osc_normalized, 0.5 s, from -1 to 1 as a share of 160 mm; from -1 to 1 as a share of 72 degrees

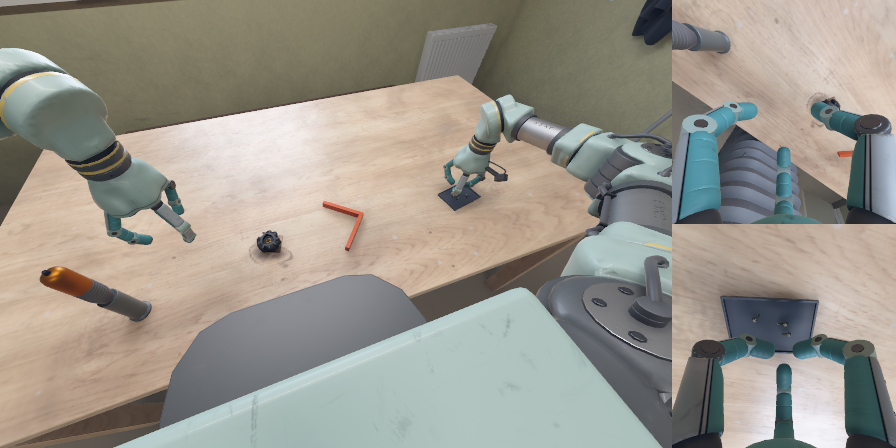R 466 -557 798, 0 1 -100, 29 96 1, 23, tips 0 -20 132, 17 10 132, -17 10 132. L 433 186 978, 1 1 -100, 96 -27 0, 69, tips 0 42 145, 36 -21 145, -36 -21 145. Base. Camera 94 -26 1347, 54 -19 -82, -33 -94 0

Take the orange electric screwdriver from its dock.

[0.000, 0.000, 0.000, 0.000, 0.000, 0.000, 0.67, 0.000, 0.000, 0.000, 0.000, 0.000, 0.000, 0.000, 0.000, 0.000, -0.132, 0.616, 0.220, 0.005, 0.001, -0.053, 0.01, 0.000, 0.000, 0.000, 0.000, 0.000, 0.000, 0.000, 0.000, 0.000, 0.000, 0.000, 0.000]
